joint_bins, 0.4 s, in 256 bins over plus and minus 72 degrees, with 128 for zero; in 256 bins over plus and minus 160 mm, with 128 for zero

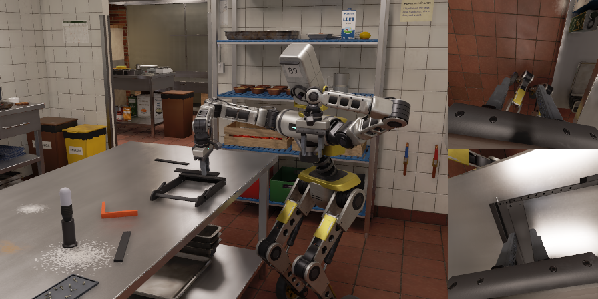R joints 105 41 -107 90 -75 94 -74, 454 -224 81, -17 -9 -98, 84 50 -20, 25. L joints 149 62 -121 116 -57 100 -109, 331 270 238, -1 1 -100, 35 -94 -1, 50. Torso joints 264. Base. Camera 1573 1345 653, -60 -77 -24, -79 62 -1

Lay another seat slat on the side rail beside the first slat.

128 129 128 129 128 128 128 47 127 127 128 128 128 127 128 115 128 128 128 128
